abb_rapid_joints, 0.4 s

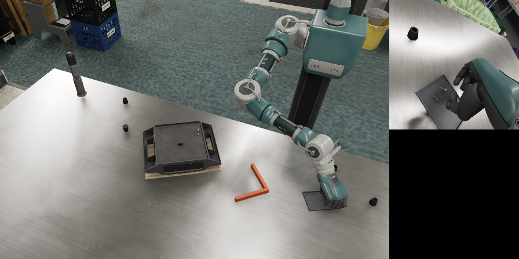R joints 69 13 -83 80 61 -53 14, 571 157 26, -1 0 -100, 57 82 0, 4, tips 18 33 106, 18 61 108, 7 43 74, -10 40 66, -21 39 59. Torso joints 613. Base. Camera 1332 -39 1010, -65 -27 -71, -39 92 1
MoveAbsJ [69.1,12.8,-82.6,80.0,61.5,-52.7,13.9], vmax, fine, tool0;
g_MoveTo 3.8;
Set_thumb [17.5,33.4,105.8];
Set_index [18.1,60.8,107.6];
Set_middle [6.7,43.4,74.1];
Set_ring [-10.2,40.2,65.9];
Set_little [-21.0,39.3,59.1];
Set_torso [613.1];
Set_base [0.0,0.0,0.0];

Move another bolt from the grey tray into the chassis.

MoveAbsJ [67.7,12.3,-83.2,80.6,58.5,-51.8,16.4], vmax, fine, tool0;
g_MoveTo 4.0;
Set_thumb [17.6,33.4,105.9];
Set_index [18.1,60.0,107.5];
Set_middle [6.6,43.5,73.7];
Set_ring [-10.2,40.4,65.3];
Set_little [-21.0,39.3,59.0];
Set_base [0.1,0.0,0.0];
